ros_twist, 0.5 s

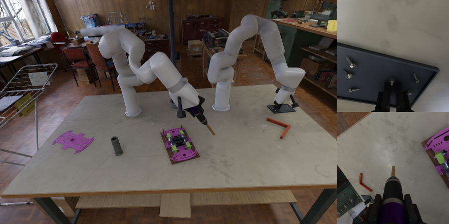R 519 88 291, -8 51 -86, -36 -82 -45, 31. L 128 698 30, -19 -7 -98, 35 -94 0, 8. Camera 1165 10 724, -83 -6 -55, -2 100 -8

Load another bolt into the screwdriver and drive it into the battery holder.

right_twist: {linear: {x: 0.000, y: 0.000, z: 0.000}, angular: {x: 0.00, y: 0.00, z: 0.00}}
right_gripper: {position: 0.000}
left_twist: {linear: {x: 0.000, y: 0.001, z: -0.001}, angular: {x: 0.00, y: 0.00, z: 0.00}}
left_gripper: {position: 0.000}
